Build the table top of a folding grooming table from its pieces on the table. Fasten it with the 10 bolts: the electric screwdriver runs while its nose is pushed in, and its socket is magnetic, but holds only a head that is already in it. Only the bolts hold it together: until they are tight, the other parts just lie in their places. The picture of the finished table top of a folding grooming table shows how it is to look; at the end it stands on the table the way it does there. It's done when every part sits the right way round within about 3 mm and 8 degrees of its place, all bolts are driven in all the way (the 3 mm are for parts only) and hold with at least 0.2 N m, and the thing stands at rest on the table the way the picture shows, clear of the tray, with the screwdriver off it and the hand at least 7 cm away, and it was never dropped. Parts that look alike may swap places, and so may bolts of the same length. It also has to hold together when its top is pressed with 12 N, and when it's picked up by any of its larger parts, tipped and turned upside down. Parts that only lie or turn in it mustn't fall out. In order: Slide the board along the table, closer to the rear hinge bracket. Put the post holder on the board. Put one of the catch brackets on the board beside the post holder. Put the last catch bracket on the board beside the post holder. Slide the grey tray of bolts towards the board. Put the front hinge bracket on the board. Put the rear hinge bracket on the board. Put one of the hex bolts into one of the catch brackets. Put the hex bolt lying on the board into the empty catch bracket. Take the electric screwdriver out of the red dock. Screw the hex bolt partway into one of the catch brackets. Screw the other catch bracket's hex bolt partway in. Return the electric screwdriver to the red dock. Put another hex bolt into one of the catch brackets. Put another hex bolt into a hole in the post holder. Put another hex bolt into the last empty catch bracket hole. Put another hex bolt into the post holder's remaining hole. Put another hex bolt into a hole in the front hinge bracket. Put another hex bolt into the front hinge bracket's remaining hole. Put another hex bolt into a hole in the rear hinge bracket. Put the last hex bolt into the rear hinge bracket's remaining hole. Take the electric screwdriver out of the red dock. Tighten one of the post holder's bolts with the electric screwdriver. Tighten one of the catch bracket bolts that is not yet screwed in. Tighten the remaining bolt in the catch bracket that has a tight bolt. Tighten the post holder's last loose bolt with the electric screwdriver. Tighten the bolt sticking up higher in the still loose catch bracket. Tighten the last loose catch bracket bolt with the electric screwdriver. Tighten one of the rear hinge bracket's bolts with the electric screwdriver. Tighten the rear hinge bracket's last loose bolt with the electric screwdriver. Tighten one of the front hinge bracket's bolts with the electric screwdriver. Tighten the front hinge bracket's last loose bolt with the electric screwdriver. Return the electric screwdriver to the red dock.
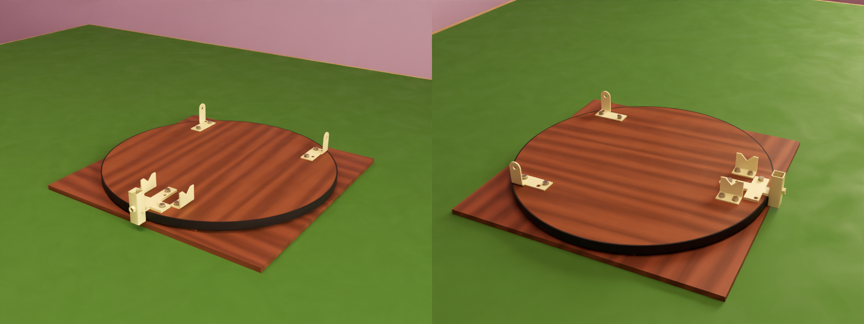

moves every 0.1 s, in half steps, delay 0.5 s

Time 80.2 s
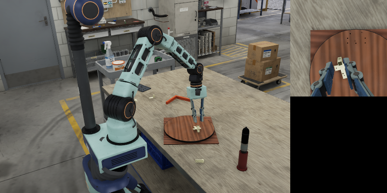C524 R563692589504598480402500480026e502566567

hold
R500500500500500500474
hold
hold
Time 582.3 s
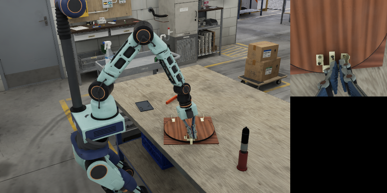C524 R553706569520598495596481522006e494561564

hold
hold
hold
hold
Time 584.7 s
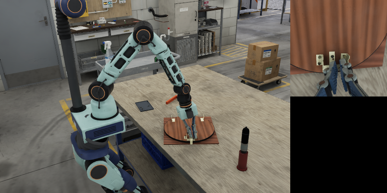C524 R553706569520598495596481522014e494561564

R489454517500492502500
R477460543498482504500
R468472566496472504500
R459486581494464506500
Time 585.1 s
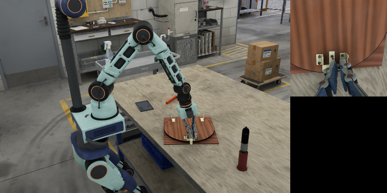C524 R553705569520598495596481522008e494561564

R454494587493462508500
R452496591495462508500
R454494591496462506500
R452496589496460506500
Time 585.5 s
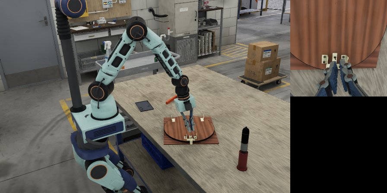C524 R549696575519598496594483531008e487556563

R452498589498462506500
R452500589497462508500
R452502587497462508500
R452504589498460506500
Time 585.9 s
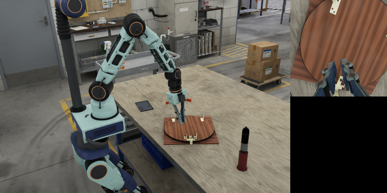C524 R539694594516599496582489557014e484553570

R452504589498460506500
R452506589498460506500
R454508589498462506500e524522532
R454510589500462506500
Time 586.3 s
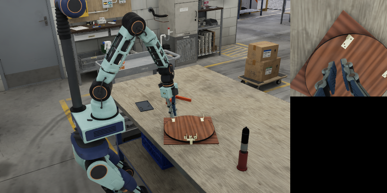C524 R529693614512599497562494578014e483553577

R454510591500460506500
R452512589500460506500
R452514587500462504500
R452514589500462504500
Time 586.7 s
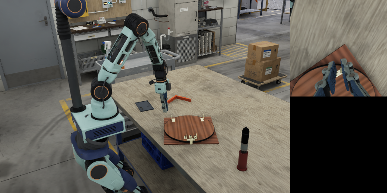C524 R519694633509600498536499593014e486555585

R454514587502462504500
R452514589502460506500
R454514585502462506500
R457514579502466504500
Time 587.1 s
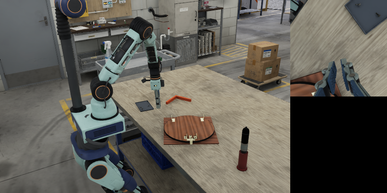C524 R509697653505600499507501600014e491561593

R466512562502474502500
R477508543502482502500
R491504521502490502500
R498500506502496500500
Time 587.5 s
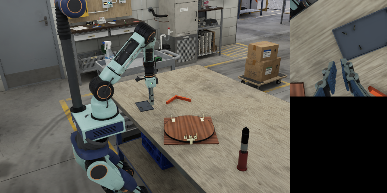C524 R498700672502600499478501598014e495570605

hold
R500500500
hold
hold
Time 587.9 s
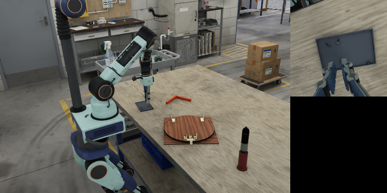C524 R492702684499600500461500592014e497577615

hold
hold
hold
hold
hold
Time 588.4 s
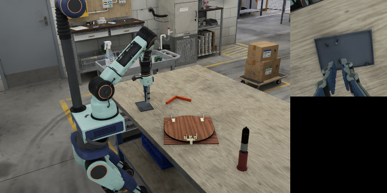C524 R492702685500600501461499592014e497578615

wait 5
R500502500500500500503
R500508500500498500503
R500518500500496500503
R500530500500494500496
R500536502500492500500
R500532502
R500522500
R500512500
hold
